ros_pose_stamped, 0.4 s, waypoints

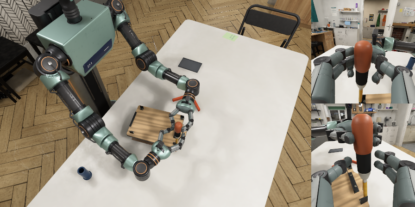R 662 -138 211, 19 98 -5, 98 -19 2, 44, tips 0 -31 146, 12 30 147, -12 30 147. L 663 -126 256, 16 -99 -1, -99 -16 0, 27, tips 0 22 145, 12 -22 146, -12 -23 146. Base. Camera 829 -524 1088, -32 46 -83, 86 51 -5
right_pose: {position: {x: 0.6621, y: -0.1381, z: 0.2106}, orientation: {x: -0.553, y: -0.467, z: -0.538, w: 0.433}}
right_gripper: {position: 0.0440}
right_thumb: {thumb_x: 0.0000, thumb_y: -0.0311, thumb_z: 0.1456}
right_index: {index_x: 0.0115, index_y: 0.0304, index_z: 0.1470}
right_middle: {middle_x: -0.0115, middle_y: 0.0297, middle_z: 0.1467}
left_pose: {position: {x: 0.6631, y: -0.1257, z: 0.2558}, orientation: {x: 0.540, y: -0.460, z: 0.536, w: 0.457}}
left_gripper: {position: 0.0273}
left_thumb: {thumb_x: 0.0000, thumb_y: 0.0219, thumb_z: 0.1449}
left_index: {index_x: 0.0115, index_y: -0.0225, index_z: 0.1463}
left_middle: {middle_x: -0.0115, middle_y: -0.0226, middle_z: 0.1459}
base: {forward: 0.0000, left: 0.0000, turn_left: 0.000}

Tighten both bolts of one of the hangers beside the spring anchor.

right_pose: {position: {x: 0.6616, y: -0.1380, z: 0.2089}, orientation: {x: -0.553, y: -0.467, z: -0.538, w: 0.433}}
right_gripper: {position: 0.0278}
right_thumb: {thumb_x: 0.0000, thumb_y: -0.0226, thumb_z: 0.1456}
right_index: {index_x: 0.0115, index_y: 0.0204, index_z: 0.1470}
right_middle: {middle_x: -0.0115, middle_y: 0.0214, middle_z: 0.1467}
left_pose: {position: {x: 0.6627, y: -0.1255, z: 0.2543}, orientation: {x: 0.540, y: -0.459, z: 0.536, w: 0.457}}
left_gripper: {position: 0.0125}
left_thumb: {thumb_x: 0.0000, thumb_y: -0.0108, thumb_z: 0.1281}
left_index: {index_x: 0.0115, index_y: 0.0048, index_z: 0.1343}
left_middle: {middle_x: -0.0115, middle_y: 0.0029, middle_z: 0.1360}
base: {forward: 0.0000, left: -0.0001, turn_left: 0.000}
